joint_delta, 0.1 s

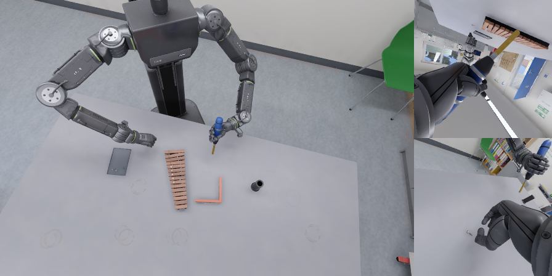R joints 74 69 -123 112 103 -19 -58, 344 -232 46, 0 0 -100, 22 97 0, 3, tips 15 28 91, 15 51 92, 6 37 62, -8 34 55, -18 33 50. L joints 23 38 -45 85 -27 50 -49, 517 68 202, 68 -62 38, 55 78 29, 0, tips 14 -48 101, 18 -59 104, 4 -34 103, -10 -49 102, -22 -48 90. Torso joints 776. Base. Camera 851 -163 1137, -35 19 -92, 38 92 5

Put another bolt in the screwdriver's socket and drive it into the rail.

R499500501499501500499499i500500500m500500500r500500500l500500500 L501501499502500497503500t498488494i500503500m500504498l499501500
